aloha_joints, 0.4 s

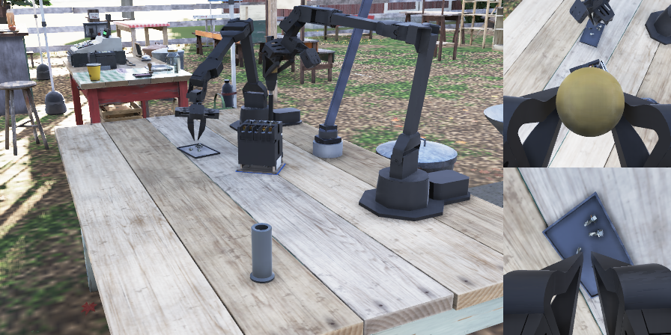R joints 39 16 103 -8 61 151, 388 -241 48, 7 -10 -99, -94 32 -10, 10. L joints 64 -7 90 0 65 0, 251 87 300, 24 -48 -84, -89 -45 0, 35. Camera 897 1484 525, -36 -88 -31, -92 39 -2
[1.111, -0.128, 1.568, -0.005, 1.134, 0.007, 0.53, 0.672, 0.284, 1.806, -0.139, 1.066, 2.641, 0.14]

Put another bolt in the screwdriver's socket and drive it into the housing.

[1.111, -0.128, 1.568, -0.005, 1.134, 0.007, 0.38, 0.584, 0.337, 1.770, -0.021, 1.064, 2.885, 0.15]
